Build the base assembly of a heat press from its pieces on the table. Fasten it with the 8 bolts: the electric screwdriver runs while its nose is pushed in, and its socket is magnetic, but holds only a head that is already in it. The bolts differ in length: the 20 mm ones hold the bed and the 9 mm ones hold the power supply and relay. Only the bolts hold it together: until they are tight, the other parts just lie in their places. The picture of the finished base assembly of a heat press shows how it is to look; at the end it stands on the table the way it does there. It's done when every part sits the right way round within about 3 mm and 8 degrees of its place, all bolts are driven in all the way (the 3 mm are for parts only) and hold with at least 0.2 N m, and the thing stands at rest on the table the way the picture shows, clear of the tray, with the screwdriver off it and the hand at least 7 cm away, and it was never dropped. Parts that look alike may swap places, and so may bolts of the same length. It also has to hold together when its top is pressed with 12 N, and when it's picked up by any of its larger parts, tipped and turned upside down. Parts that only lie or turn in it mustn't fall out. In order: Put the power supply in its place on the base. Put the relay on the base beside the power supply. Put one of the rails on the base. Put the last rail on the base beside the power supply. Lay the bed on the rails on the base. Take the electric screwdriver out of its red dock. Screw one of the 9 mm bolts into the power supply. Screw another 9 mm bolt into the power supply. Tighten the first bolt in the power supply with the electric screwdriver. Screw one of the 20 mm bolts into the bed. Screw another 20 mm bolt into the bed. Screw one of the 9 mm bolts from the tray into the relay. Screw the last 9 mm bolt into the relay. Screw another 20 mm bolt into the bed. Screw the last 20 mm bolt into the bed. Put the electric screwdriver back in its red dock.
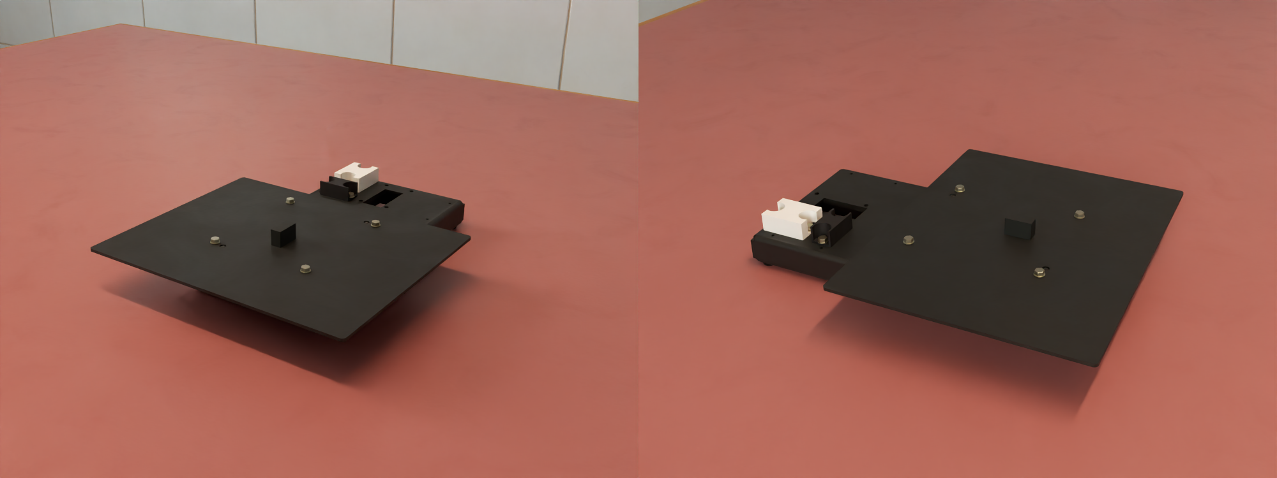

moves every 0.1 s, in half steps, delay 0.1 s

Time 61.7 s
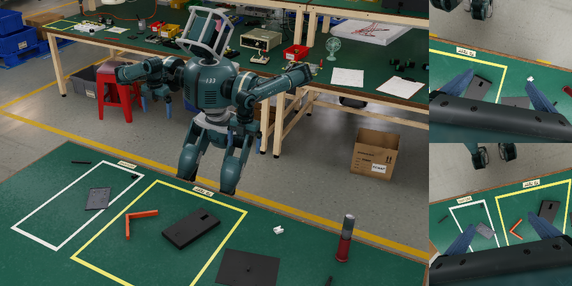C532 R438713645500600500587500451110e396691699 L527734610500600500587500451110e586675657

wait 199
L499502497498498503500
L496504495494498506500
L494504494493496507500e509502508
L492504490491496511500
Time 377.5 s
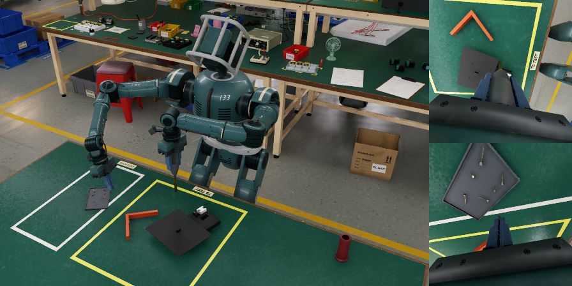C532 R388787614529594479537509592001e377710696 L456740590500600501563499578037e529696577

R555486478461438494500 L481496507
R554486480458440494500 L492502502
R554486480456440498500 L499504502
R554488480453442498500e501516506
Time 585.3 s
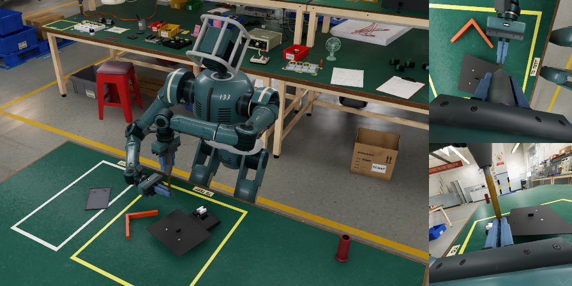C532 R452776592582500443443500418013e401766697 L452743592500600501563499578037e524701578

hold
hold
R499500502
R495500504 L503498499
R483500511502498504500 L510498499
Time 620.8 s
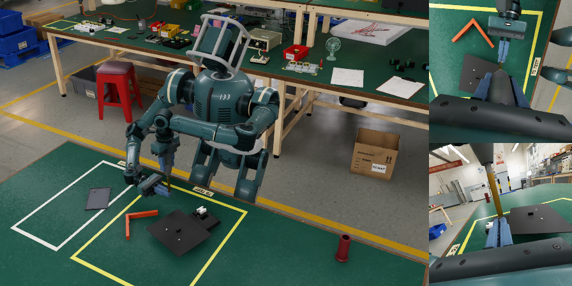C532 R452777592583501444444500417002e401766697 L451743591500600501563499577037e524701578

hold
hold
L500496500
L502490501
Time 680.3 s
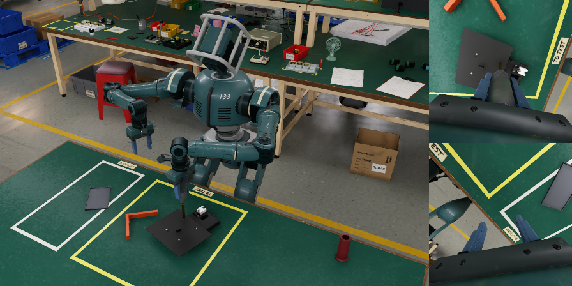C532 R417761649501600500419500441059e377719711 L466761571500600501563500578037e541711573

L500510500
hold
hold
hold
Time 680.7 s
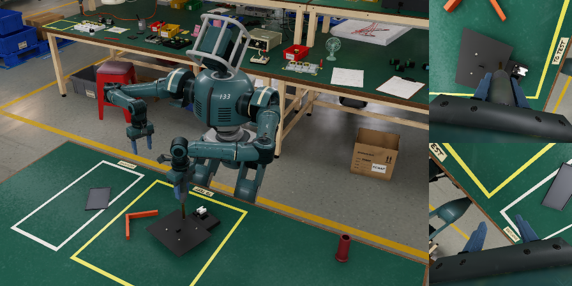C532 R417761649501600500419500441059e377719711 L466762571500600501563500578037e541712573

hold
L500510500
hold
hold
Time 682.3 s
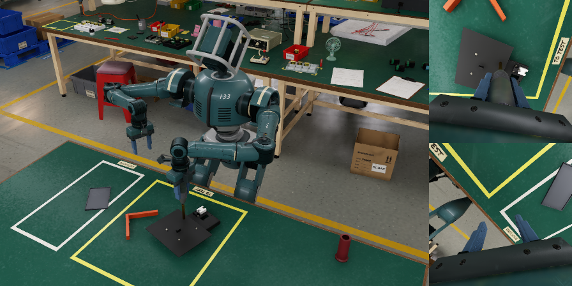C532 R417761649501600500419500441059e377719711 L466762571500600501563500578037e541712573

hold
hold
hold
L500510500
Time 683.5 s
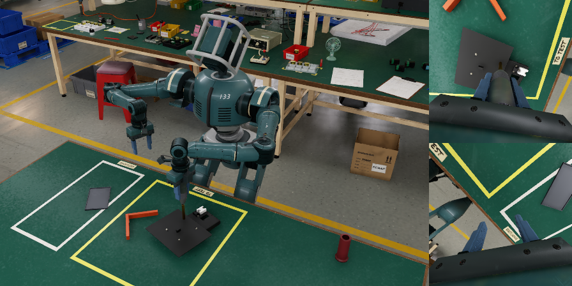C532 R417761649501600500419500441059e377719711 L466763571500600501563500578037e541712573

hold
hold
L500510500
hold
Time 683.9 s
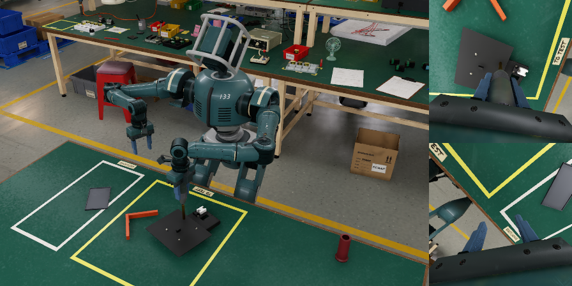C532 R417761649501600500419500441059e377719711 L466763571500600501563500578037e541712573

hold
hold
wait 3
Le501528503
Re500500500
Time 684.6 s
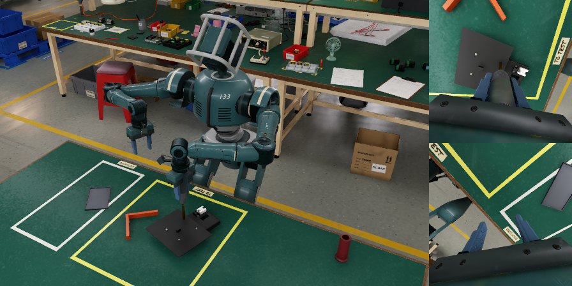C532 R417761649501600500419500441059e377719712 L466762571500600501563500578037e541714573

hold
hold
hold
hold
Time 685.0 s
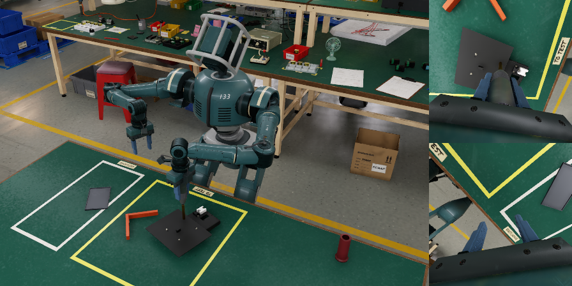C532 R417761649501600500419500441059e377719711 L466763571500600501563500578037e541716573

hold
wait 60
L500504500
L501496498
L511486498
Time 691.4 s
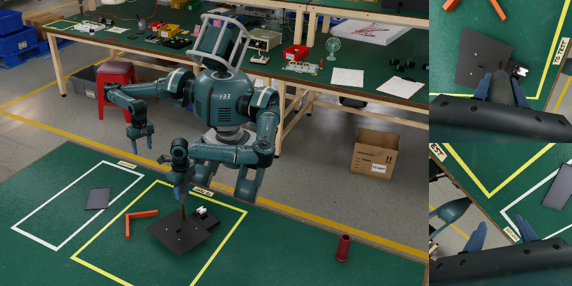C532 R417761649501600500419500441059e377719711 L466762571500600501563500578037e541715573

L524476492
L548464486
L568460480
L583468475
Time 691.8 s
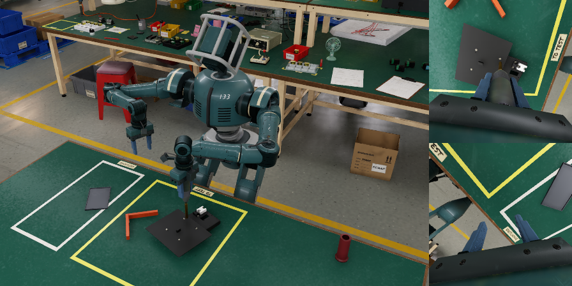C532 R417761649501600500419501441059e377719711 L473757569499600501563500578037e549713572

L594472470
L598474471
L598478471
L598480471
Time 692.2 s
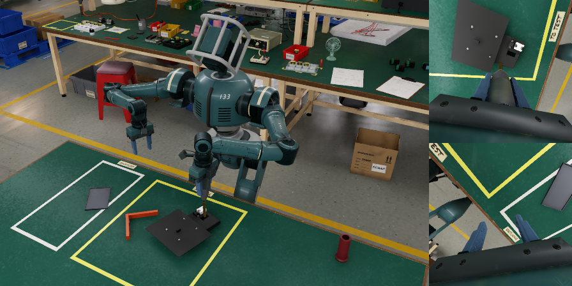C532 R417761649501600500419501441059e377719712 L493752564499600501563500577037e568711573

L598480471e587488521
L598480471
L599480469
L599482469500500500500
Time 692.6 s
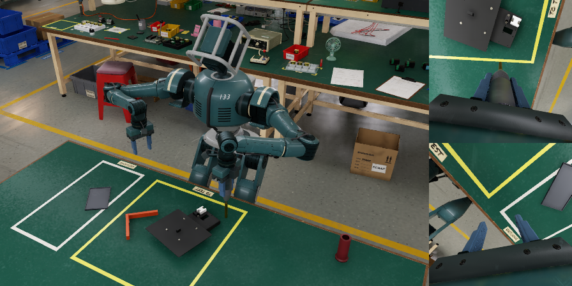C532 R417761649501600500419501441059e377719711 L513748558499600501563500577037e586710579

L599484469
L599484469
L599484469
L598484471
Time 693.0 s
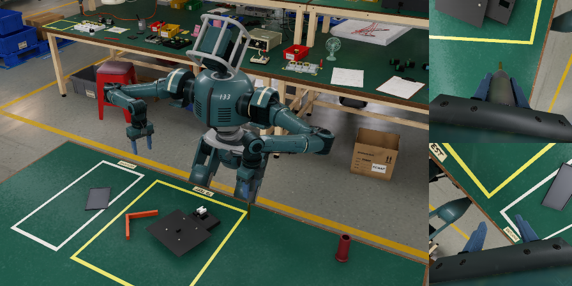C532 R417761649501600500419501441059e377719711 L535745551499600501563500577037e600709587

L598486471
L598488471
L598488471
L598490471
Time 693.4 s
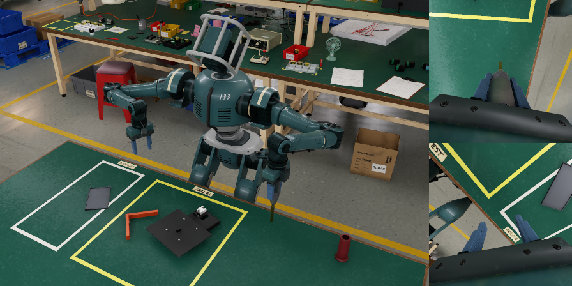C532 R417761649501600500419501441059e377719711 L555742545499600501563500577037e609709595

L599490469
L599492469
L598492471
L597494473
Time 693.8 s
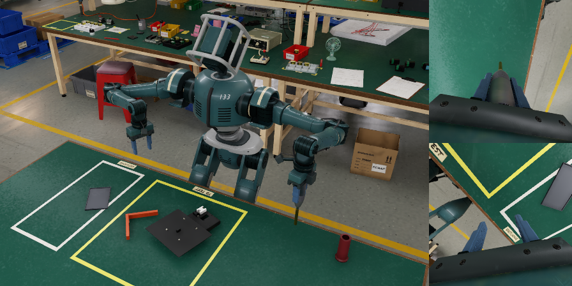C532 R417761649501600500419501441059e377720711 L576741539499600501563500577037e614708601

L598494471
L601496470
L598498471
L590500473
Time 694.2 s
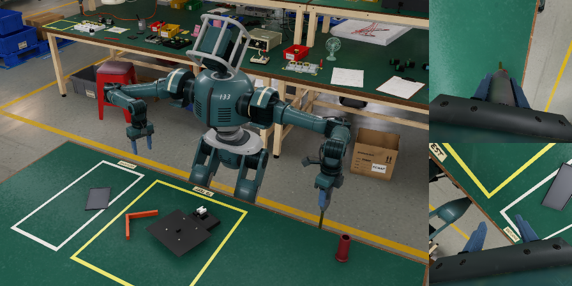C532 R417761649501600500419501441059e377720711 L598740533499600501563500577037e615708602

L579500475
L560502482
L539504487
L519504493
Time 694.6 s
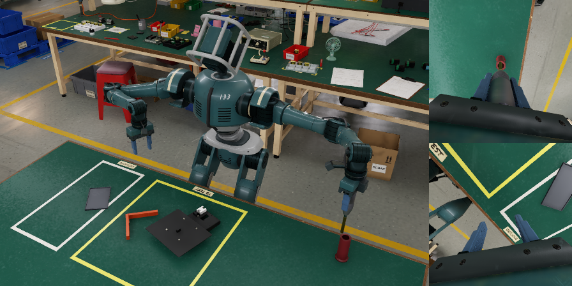C532 R417761649501600500419500441059e377720711 L613741529499600501563500578037e614708600

L505502496
hold
hold
hold
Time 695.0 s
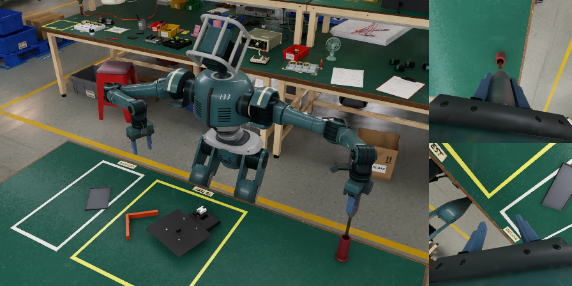C532 R417761649501600500419501441059e377720711 L614742528499600500563500578037e614708600

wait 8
L500502500
L500506500
L500516500
L500528500
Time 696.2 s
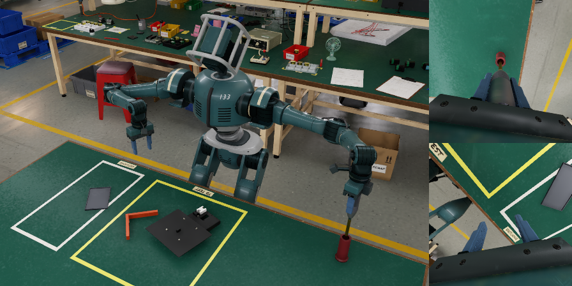C532 R417761649501600500419501441059e377720711 L614743528499600500563500577037e614708600

L502542501
L502550501
L500554500
L498556499
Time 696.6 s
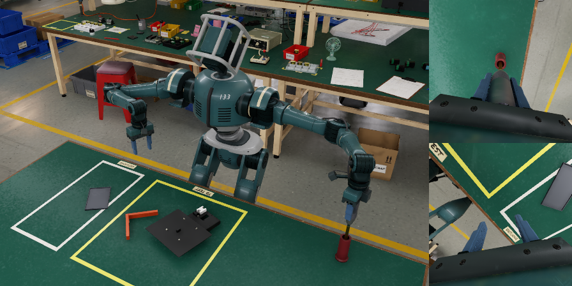C532 R417761649501600500419501441059e377720711 L615753528499600501563500578037e615710602

L500552500
L502544501
L500534500
L500524500
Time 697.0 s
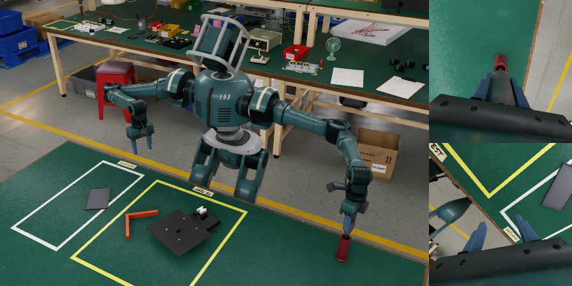C532 R417761649501600500419501441059e377720711 L615764528499600501563500578037e616711603

L499516502
L499508502
hold
hold
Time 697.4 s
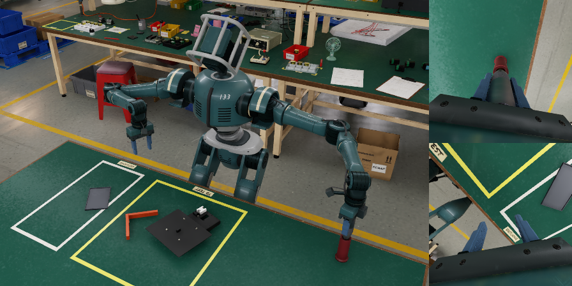C532 R417761649501600500419500441059e377720711 L614767528499600501563500578037e616711603

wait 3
L500498500
L500502500
L502504501
L502504501
L502504501
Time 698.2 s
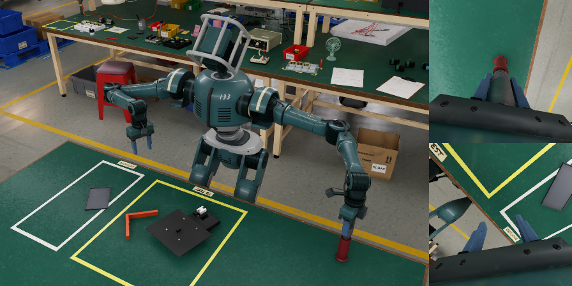C532 R417761649501600500419501441059e377720711 L615768528499600501563500578037e616711603

hold
L500502500
L500502500
L500498500
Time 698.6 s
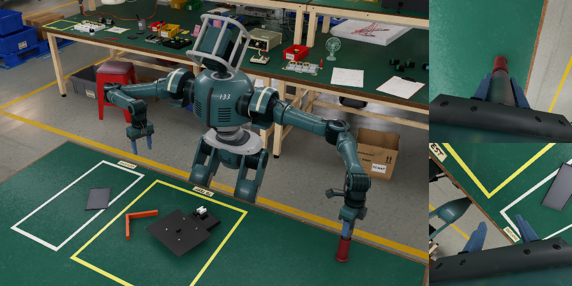C532 R417761649501600500419501441059e377720711 L615769528499600501563500578037e616711603

hold
hold
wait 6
L500498500500500500533
hold
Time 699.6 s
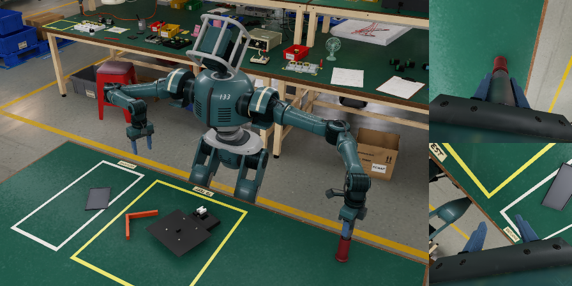C532 R417761649501600500419501441059e377720711 L615769528499600501563500578038e616711603

hold
hold
L500502500
hold
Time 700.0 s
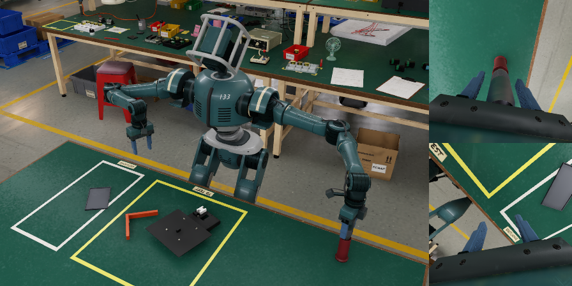C532 R417761649501600500419500441059e377720711 L615769528499600501563500578070e616711603

hold
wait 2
L500498500
L500494500
L500482500
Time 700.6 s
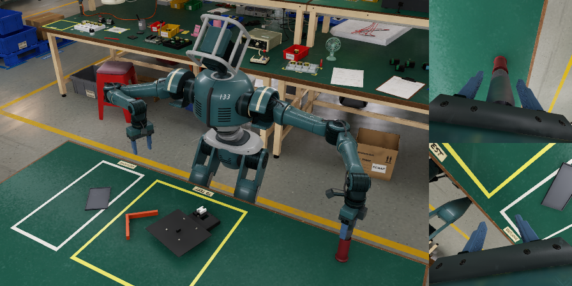C532 R417761649501600500419501441059e377720711 L615768528499600501563500578070e616711603

L500470500
L500454500
L500440500
L500432500
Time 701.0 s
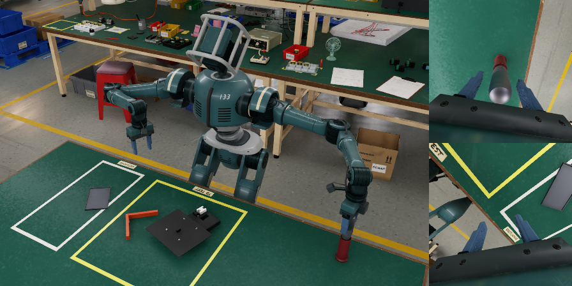C532 R417761649501600500419500441059e377720711 L615759528499600501563500578070e616710603

L496430502
L486436510
L472446517
L456460531
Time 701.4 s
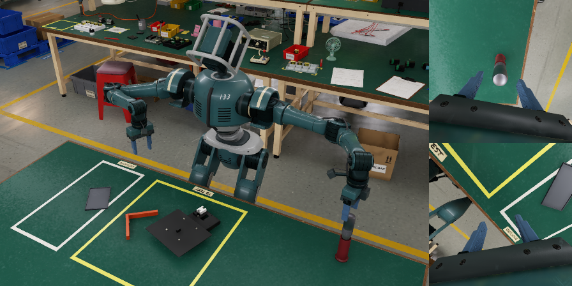C532 R417761649501600500419500441059e377720711 L612746530499600500563500577070e616709603

L442470541
L438478543
L443486539
L458494528
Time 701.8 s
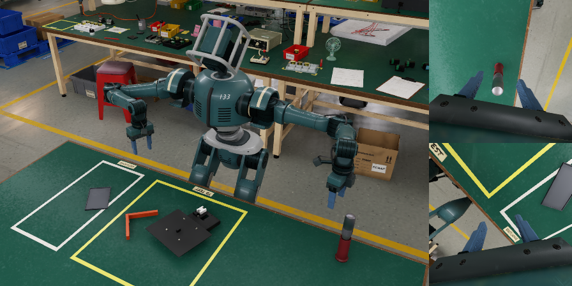C532 R417761649501600500419501441059e377720711 L600740538499600500563500577070e619708607

L474496519
L487498508
L496500502500500500500
hold
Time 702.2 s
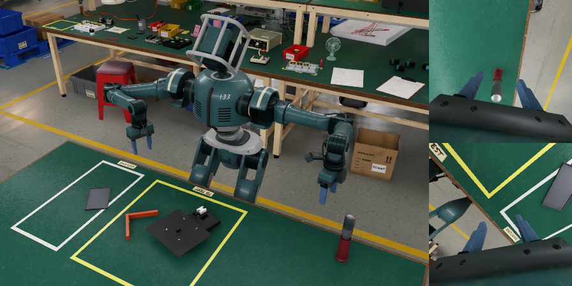C532 R417761649501600500419501441059e377720711 L596740540499600500563500578070e620708608

hold
hold
hold
hold
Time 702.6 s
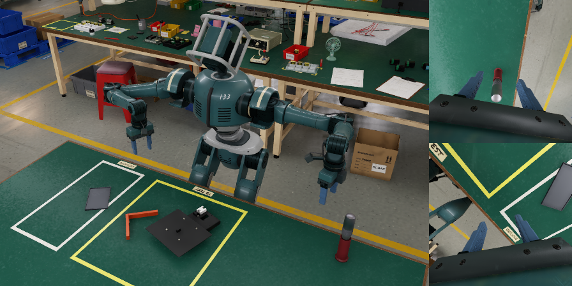C532 R417761649501600500419500441059e377720711 L596740540499600500563500578070e620708608

hold
hold
hold
hold
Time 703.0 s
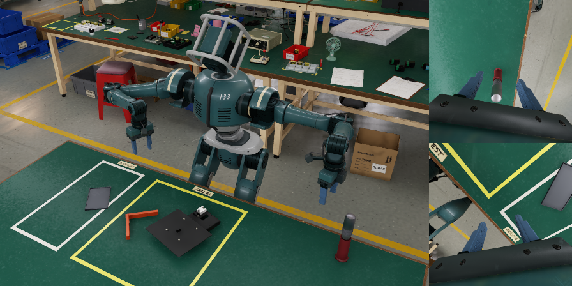C532 R417761649501600500419501441059e377720711 L596740540499600500563500578070e620708608

done
